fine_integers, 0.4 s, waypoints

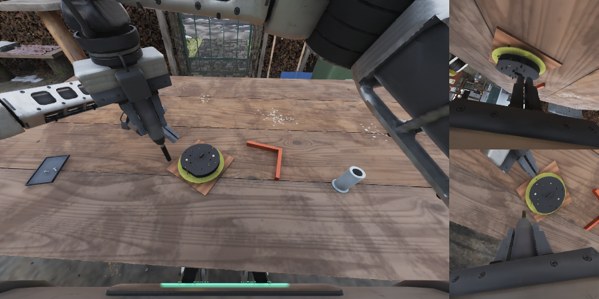R 351 148 247, 1 0 -100, 58 -81 0, 31. L 465 168 90, -25 -69 -68, 96 -27 -7, 4. Base. Head 0 50. Camera 117 0 445, 64 0 -77, 0 -100 0
35136,14751,24661,29901,9580,120,3115,46522,16776,8957,20073,15707,-9336,400,0,0,0,-1,8737

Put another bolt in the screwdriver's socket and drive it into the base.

34604,14851,24933,29902,9600,83,2116,44773,26516,10327,20373,18344,-7789,800,2,1,1,-5,8724
